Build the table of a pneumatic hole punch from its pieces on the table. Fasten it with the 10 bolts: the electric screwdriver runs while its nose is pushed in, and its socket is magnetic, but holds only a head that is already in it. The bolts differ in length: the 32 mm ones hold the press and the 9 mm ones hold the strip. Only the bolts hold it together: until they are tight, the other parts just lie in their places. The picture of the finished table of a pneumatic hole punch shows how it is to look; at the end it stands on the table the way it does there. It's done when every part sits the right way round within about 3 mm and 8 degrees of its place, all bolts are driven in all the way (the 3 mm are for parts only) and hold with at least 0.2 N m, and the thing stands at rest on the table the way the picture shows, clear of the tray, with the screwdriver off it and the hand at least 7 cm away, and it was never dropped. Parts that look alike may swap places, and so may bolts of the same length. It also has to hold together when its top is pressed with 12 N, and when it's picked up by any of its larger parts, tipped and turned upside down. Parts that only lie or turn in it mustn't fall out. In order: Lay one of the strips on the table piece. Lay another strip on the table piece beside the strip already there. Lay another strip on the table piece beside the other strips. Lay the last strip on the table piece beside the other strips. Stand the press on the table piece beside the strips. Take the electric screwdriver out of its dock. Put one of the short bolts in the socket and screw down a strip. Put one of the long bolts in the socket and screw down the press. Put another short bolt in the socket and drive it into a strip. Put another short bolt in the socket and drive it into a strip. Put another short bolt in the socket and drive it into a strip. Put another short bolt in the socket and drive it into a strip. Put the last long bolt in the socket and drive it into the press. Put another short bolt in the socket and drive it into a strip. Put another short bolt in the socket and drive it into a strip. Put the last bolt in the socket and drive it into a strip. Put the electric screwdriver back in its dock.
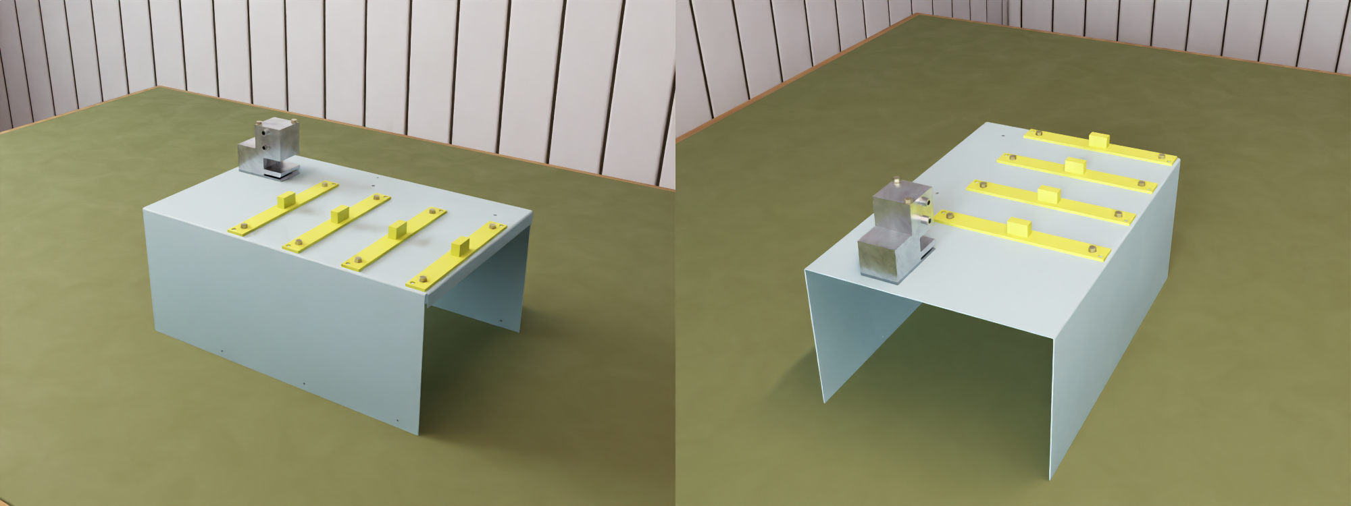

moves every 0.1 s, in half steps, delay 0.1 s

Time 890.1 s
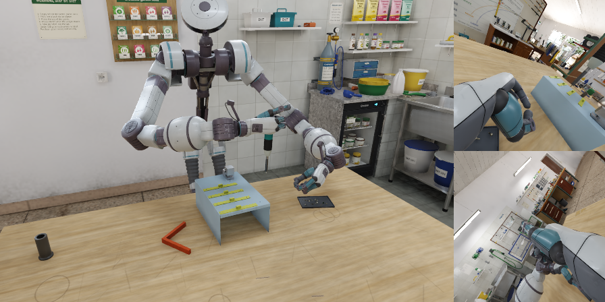C522 R553581555561502579579503439000t586617598i532555588m507555589e400604578 L576658551414552503502497600000t524455633i527429636m508446593e601622686

R437490480e453492507 L543518519487512447500
R439488480 L543520521487512447500
R439492482e457492508 L543520521487512447500
R441494482e459494510 L543520519489512447500
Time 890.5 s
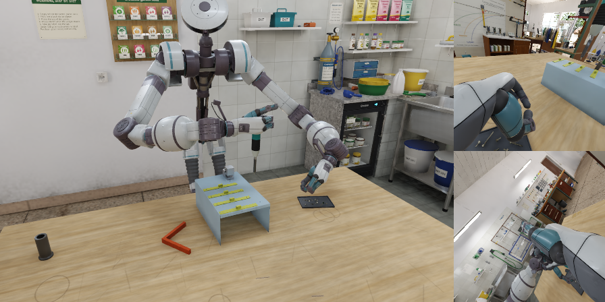C522 R540579550561502579579503439000t586617598i532555588m507555589e391604580 L585664555439579504511504599000t524455633i527429636m508446593e608616690

R441498480e461494510 L543522519489512447500
R449506483e467498510 L539526518489514447500
R455520485498498500500e471504512 L535530520489512449500
R464534492 L527534516489510455500
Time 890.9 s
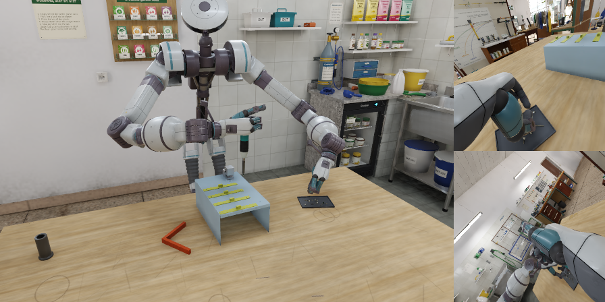C522 R529580547561502579579503439000t586617598i532555588m507555589e383603582 L595670559472596501521506598000t524455633i527429636m508446593e613610695

R470538492e483514517 L521534511490510463500
R480540493500500500500e491514516 L514534509494506474500
R488538495500500500500 L508532506497504484500
R496526498 L504524502498502492500
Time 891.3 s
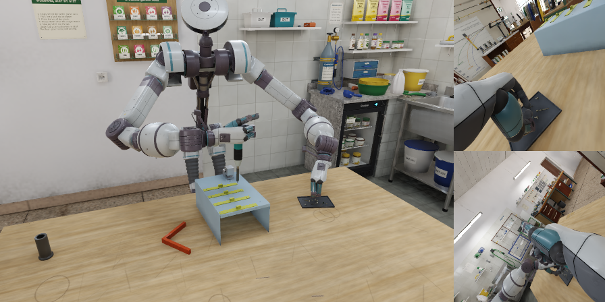C522 R524588545561501579579502439000t586617598i532555588m507555589e380606586 L600677561494600496528505596000t524455633i527429636m508446593e615609699

R498518500 L504516500
R500508500 L500508500498500498500
R500502500
hold
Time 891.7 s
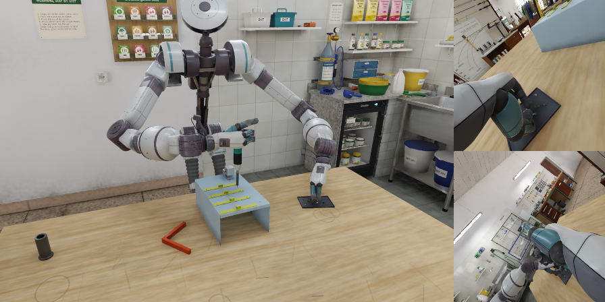C522 R523591545561500579579502439000t586617598i532555588m507555589e380609587 L601680561497600495529506596000t524455633i527429636m508446593e614610699

hold
R500500500
hold
hold
hold
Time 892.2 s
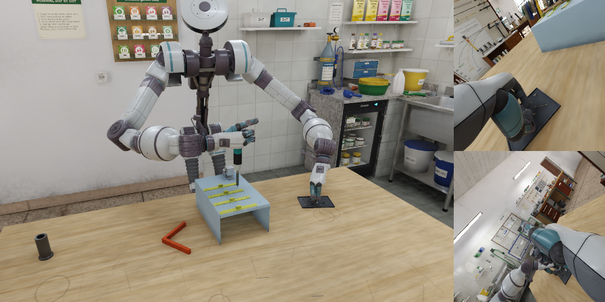C522 R523591545561501579579502439000t586617598i532555588m507555589e380609587 L600680561497600495529506596000t524455633i527429636m508446593e614610699

L500500500
hold
hold
hold
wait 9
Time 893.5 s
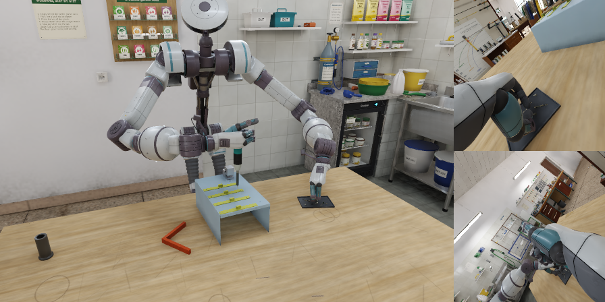C522 R523591545561501579579502439000t586617598i532555588m507555589e380609587 L601680561497600495529506596000t524455633i527429636m508446593e614610699

hold
hold
hold
hold
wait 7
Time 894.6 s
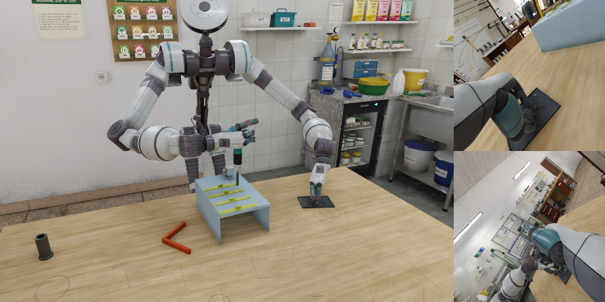C522 R523591545561501579579502439000t586617598i532555588m507555589e380609587 L601680561497600495529506596000t524455633i527429636m508446593e614610699

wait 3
R504500498
R510504499
R514508497
R514508497
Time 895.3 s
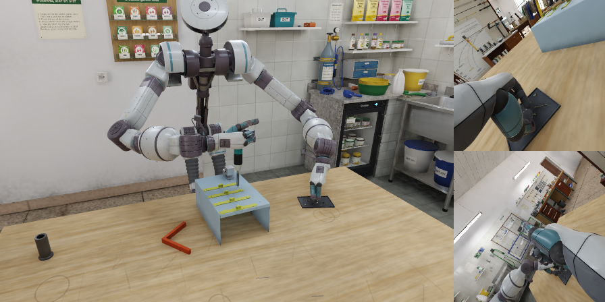C522 R524592545561501579579502439000t586617598i532555588m507555589e381609587 L600680561497600495529506596000t524455633i527429636m508446593e614610699

R510508499e506498496
R504506500
R500506500
R498504500
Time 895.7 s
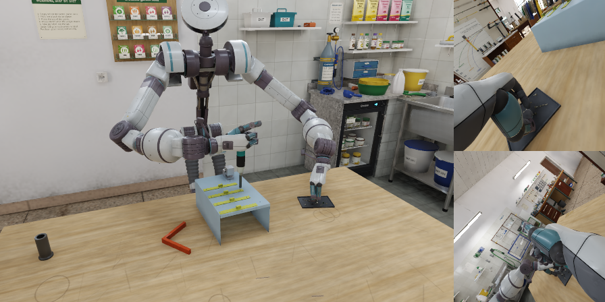C522 R526594544561501579579502439000t586617598i532555588m507555589e383609586 L601680561497600495529506596000t524455633i527429636m508446593e614610699

R498504500
hold
hold
R500498500
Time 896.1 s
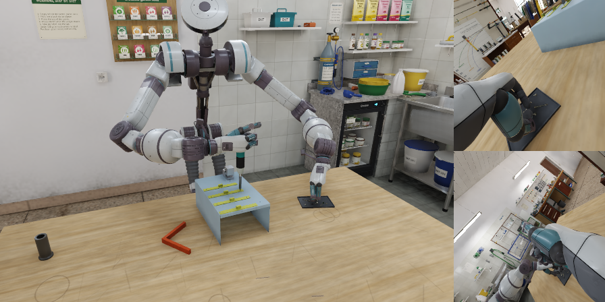C522 R526595544561500579579502439000t586617598i532555588m507555589e383610587 L601680561497600495529506596000t524455633i527429636m508446593e614610699

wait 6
R500500500
R500504500
R500506500
R500508500
R500506500
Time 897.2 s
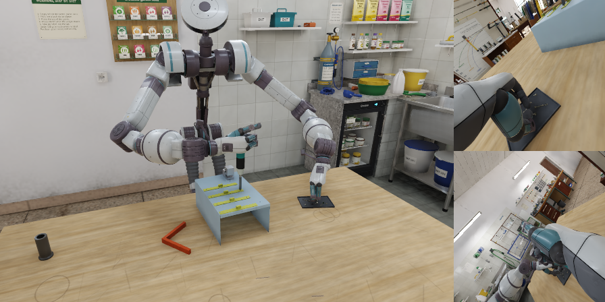C522 R526596544561500579579502439000t585617598i532555588m507555589e384610587 L601680561497600495529506596000t524455633i527429636m508446593e614610699

hold
R500506500
R500506500
hold
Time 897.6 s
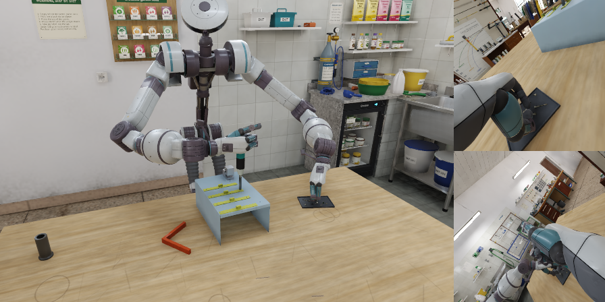C522 R526596544561502579579502439000t586617598i532555588m507555589e384610587 L600680561497600495529506596000t524455633i527429636m508446593e614610699

R500506500
hold
R498506498
hold
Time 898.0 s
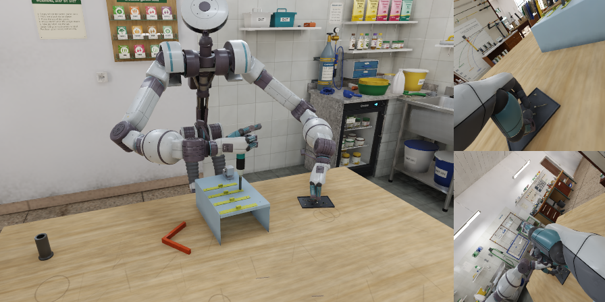C522 R526597544561502579579502439000t586617598i532555588m507555589e384610587 L600680561497600495529506596000t524455633i527429636m508446593e614610699

R500506498
hold
R500506498
R498506498
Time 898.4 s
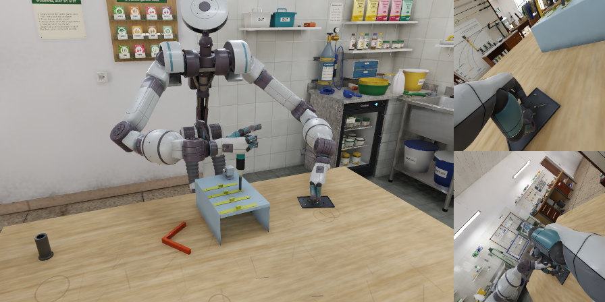C522 R526597544561502579579502439000t586617598i532555588m507555589e384610587 L600680561497600495529506596000t524455633i527429636m508446593e614610699

hold
hold
R500506498
hold
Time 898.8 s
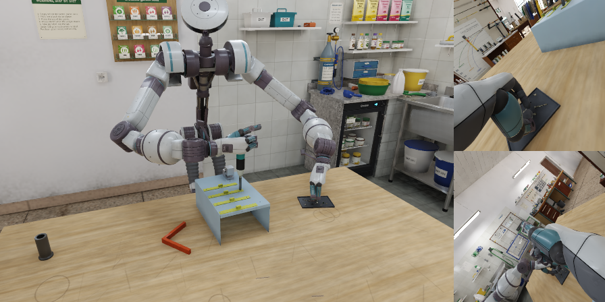C522 R526597544561502579579502439000t586617598i532555588m507555589e384610587 L600680561497600495529506596000t524455633i527429636m508446593e614610699

R500508498
hold
hold
hold
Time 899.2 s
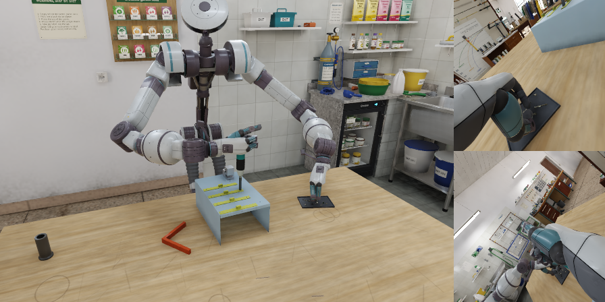C522 R526597544561502579579502439000t586617598i532555588m507555589e384610587 L600680561497600495529506596000t524455633i527429636m508446593e614610699

hold
hold
R498508500
hold
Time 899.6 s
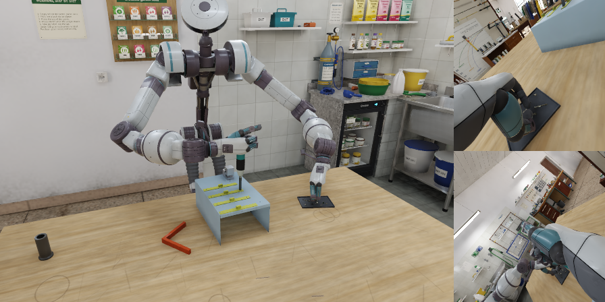C522 R526597544561502579579502439000t586617598i532555588m507555589e384610587 L600680561497600495529506596000t524455633i527429636m508446593e614610699

hold
R500506498
hold
R500508498
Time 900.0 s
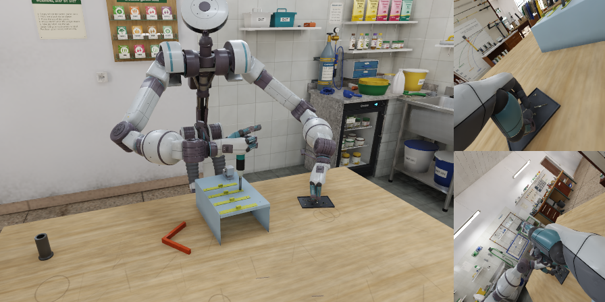C522 R526598544561502579579502439000t586617598i532555588m507555589e384611587 L600680561497600495529506596000t524455633i527429636m508446593e614610699

hold
hold
hold
hold
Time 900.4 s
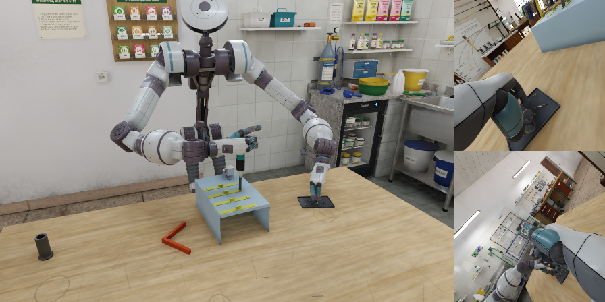C522 R526598544561502579579502439000t586617598i532555588m507555589e384611587 L600680561497600495529506596000t524455633i527429636m508446593e614610699

R500508498
Rm500501493
Ri500501493
R498508498
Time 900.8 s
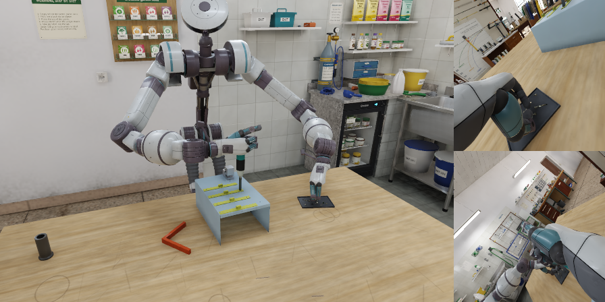C522 R526598544561503579579502439000t586617598i532555588m507554589e384611587 L600680561497600495529506596000t524455633i527429636m508446593e614610699

hold
hold
hold
R500508498
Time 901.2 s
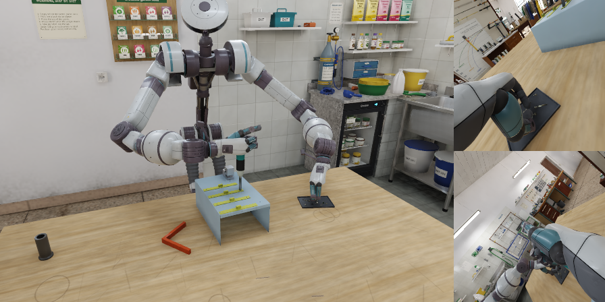C522 R526598544561503579579502439000t586617598i532555588m507554589e384611587 L600680561497600495529506596000t524455633i527429636m508446593e614610699

Re646658613
hold
hold
R490512491m500501493
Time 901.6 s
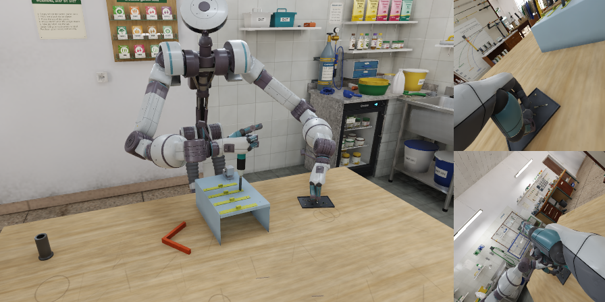C522 R527598544561502580580501439000t586617598i532554588m507554588e396624596 L600680561497600495529505596000t524455633i527429636m508446593e614610699

R496504498 L500498500
R496508496
R498510496
hold
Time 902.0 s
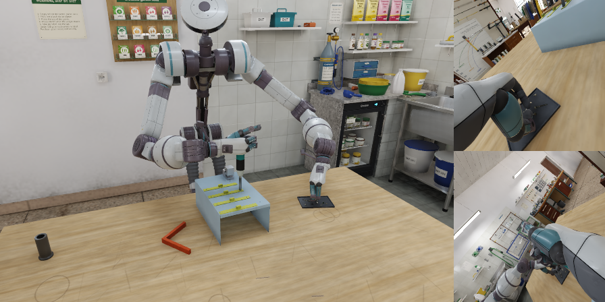C522 R526598544561502579579501439000t586617598i532554588m507554589e402630601 L600679561497600495529506596000t524455633i527429636m508446593e614610699

hold
R500508498
hold
hold
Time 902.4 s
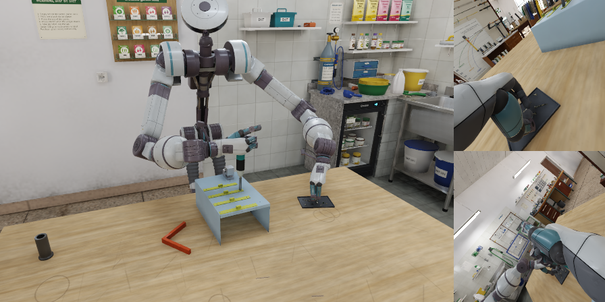C522 R526598544561503579579501439000t586617598i532554588m507554588e402630601 L601680561497600495529506596000t524455633i527429636m508446593e614610699

hold
hold
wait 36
L498502498
R498506496 L494502500
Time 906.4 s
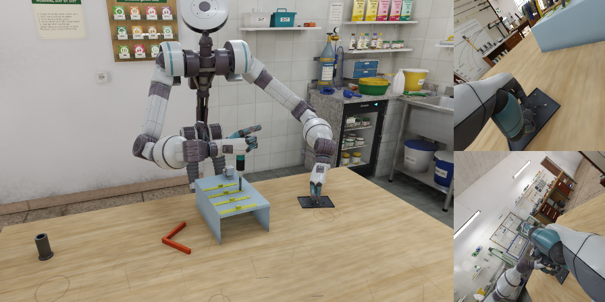C522 R526598544561503579579501439000t586617598i532554588m507554588e402630601 L601680561497600495529506596000t524455633i527429636m508446593e614610699

R498502496 L490504499
R500498498 L484506499
R500494500 L480508499502502500500
R500488500 L478510501
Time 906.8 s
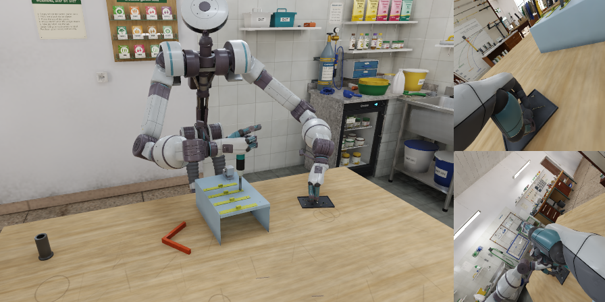C522 R526597544561502579579502439000t586617598i532554588m507554588e402630601 L598680561497600495529506596000t524455633i527429636m508446593e613611700

R500480500 L482510501
R500472500i501501493 L486510501
R498472502 L492508502
R498480500 L494510504
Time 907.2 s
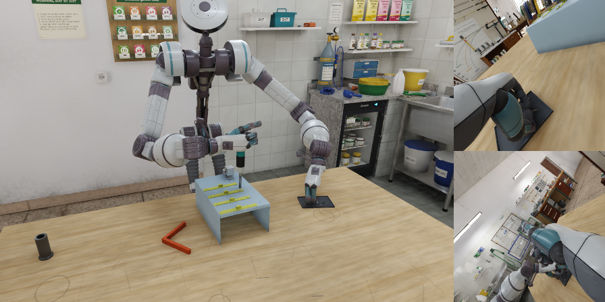C522 R526593544561501579579502439000t585617598i532554588m507554588e402629600 L595682561497600496529505595000t524455633i527429636m508446593e612612699

R500488500 L498508502
R500492498
hold
R500498500
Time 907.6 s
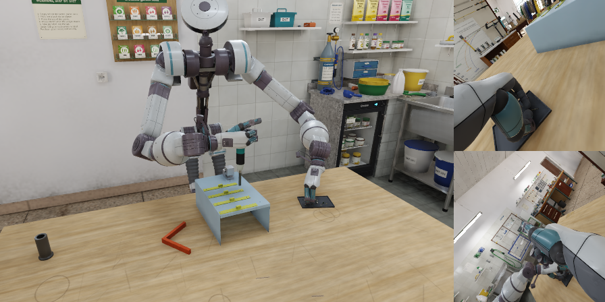C522 R526591544561501579579502439000t585617598i532554588m507554588e402629599 L595683561497600496529505595000t524455633i527429636m508446593e612612699

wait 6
L500502502
hold
L500504502
Lt500499500i500502500
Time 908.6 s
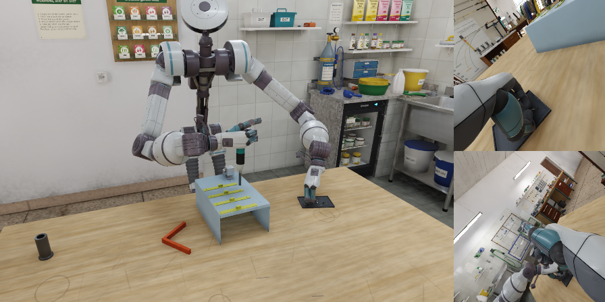C522 R526591544561501579579502439000t585617598i532554588m507554588e402629599 L595683561497600496529505595000t524455633i527429636m508446593e612613699

Lt500495500i501505500
L500504500
Lt500496500i500504500
Lt500499499i500502499
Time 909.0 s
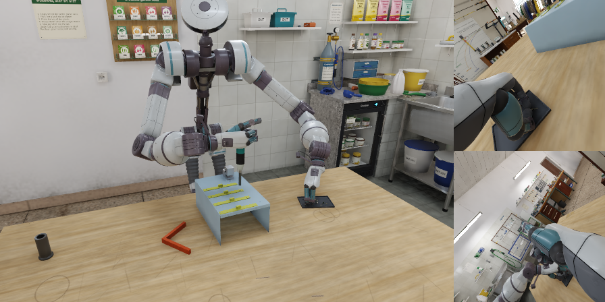C522 R526591544561501579579502439000t585617598i532554588m507554588e402629599 L595683561497600496529505595000t524451633i528432635m508446593e612613699

L500502502t500498498i500503498m500500497
Lt501498498m500501496
Lt501497499m500500496
Lm500500496
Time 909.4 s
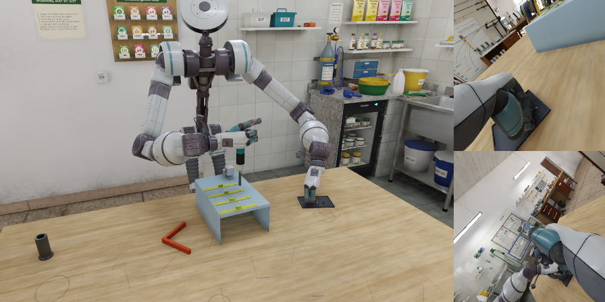C522 R526591544561501579579502439000t585617598i532554588m507554588e402629599 L594684561497600496529505595000t524450633i528434635m508446590e612613699

hold
L500502500m500500498
hold
hold
Lm500500499
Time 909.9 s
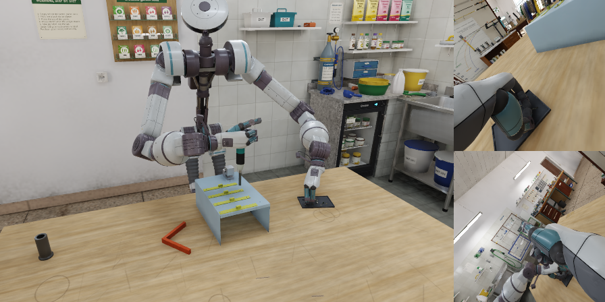C522 R526591544561501579579502439000t585617598i532554588m507554588e402629599 L595684561497600496529505595000t524450633i528434635m508446586e612613699

hold
Le488516501
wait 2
L500500500500500500500m500499498
L500498500m500499497
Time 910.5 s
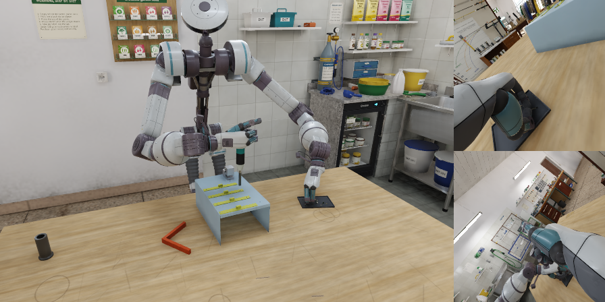C522 R526591544561501579579502439000t585617598i532554588m507554588e402629599 L594684561497600496530505595000t524450633i528434635m508446585e610615699

L502494500m500499497
L502490500
L500488500m500500498
L500492500
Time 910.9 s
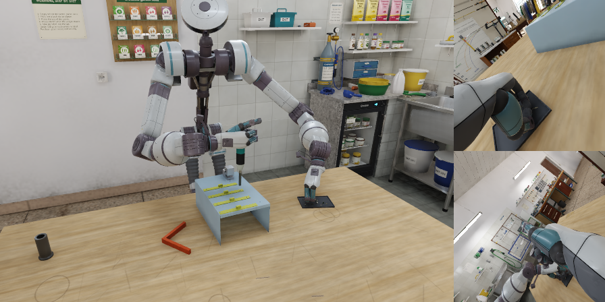C522 R526591544561501579579502439000t585617598i532554588m507554588e402629599 L595683561497600496530505595000t524450633i528434635m508445582e611614699

L500494500
L500498500
hold
hold
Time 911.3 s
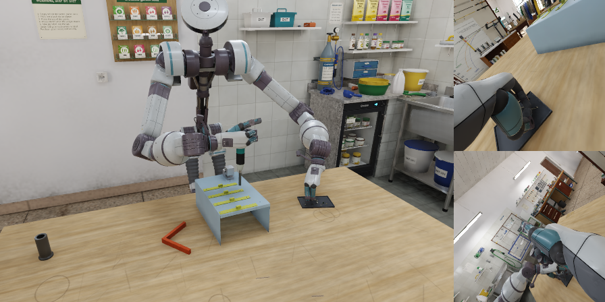C522 R526591544561501579579502439000t585617598i532554588m507554588e402629599 L595681561497600496530505595000t524450633i528434635m508445581e611614700

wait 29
R500494502 L500494502
R502490502 L500490502
R506482502 L500482500
R512476505 L498474500
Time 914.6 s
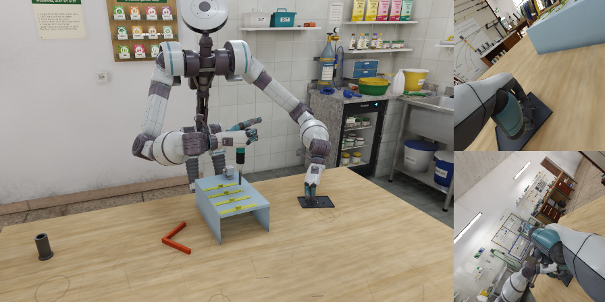C522 R526590544561501579579502439000t585617598i532554588m507554588e402628599 L595680561497600496530505595000t524450633i528434635m508445581e611614700

R517472509 L496464500496502496500
R521472511 L494458500493502490500
R529476514 L488456497489504483500
R535480514 L484454497485504477500
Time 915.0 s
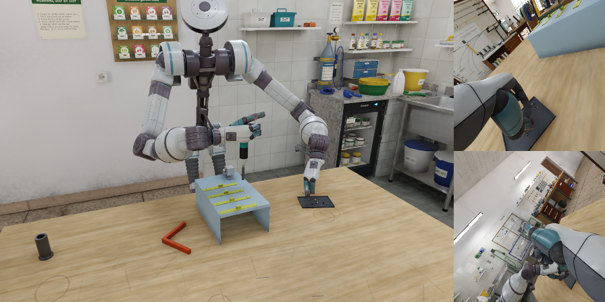C522 R530585546561501579579502439000t585617598i532554588m507554588e404627597 L594673561501600493531507595000t524450633i528434635m508445581e613612701

R541484516m500501493 L476456495482506471500
R543488519 L468462494478506467500
R543490519e520498495 L461466490474508464500
R541492518 L455470487472508462500
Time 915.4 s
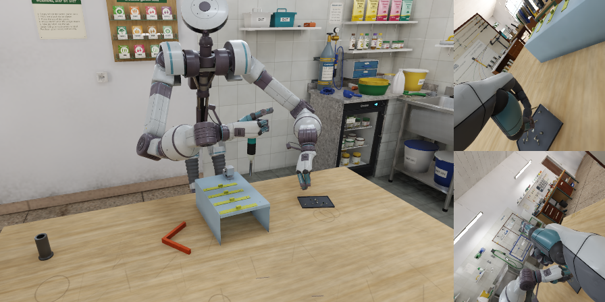C522 R538582549561501580580502439000t585617598i532554588m507554588e408627596 L590665559521595479536512592000t524450633i528434635m508445581e613612704

R541492516 L453472487474508460500
R543492519 L455474487474508460500
R545492519 L457476485474508462500t500498499
R545492519 L457478485474508462500
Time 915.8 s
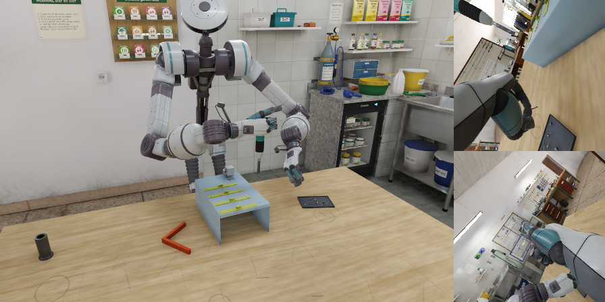C522 R548581553560501580580502440000t585617598i532554588m507554588e415627595 L581658555545579459547518586000t524449633i528434635m508445581e605621707

R543490519 L455476483472508460500
R543490519 L457478483472508460500
R543490519e526496496 L457480485472508460500
R545492519e526494496 L459480486474506460500
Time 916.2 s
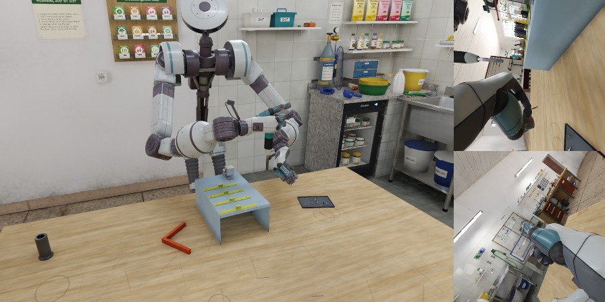C522 R557579557561501580580502439000t585617598i532554588m507554588e421626595 L573652551561556443557520580000t524449633i528434635m508445581e595631709

R545494519 L457482483474506460500
R545496519496500500500 L459480482474508462500
R539500516 L463484486476508465500
R535502514e512492493 L469486488478506469500
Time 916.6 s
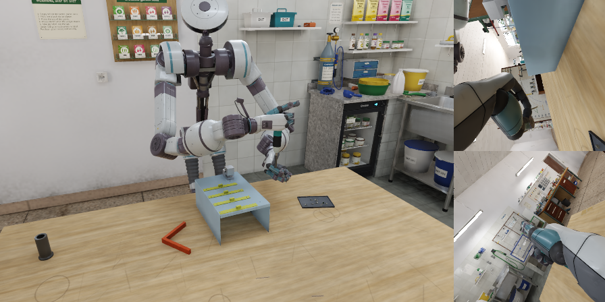C522 R565578560560501580580501440000t585617598i532554588m507554588e426626595 L566647548568532434564518574000t524449633i528434635m508445581e586638710

R527506512e497488486 L475488488483504477500
R518512507e489488485 L483494491489504483500
R508516504e488494493 L490494493493502490500
R504514500
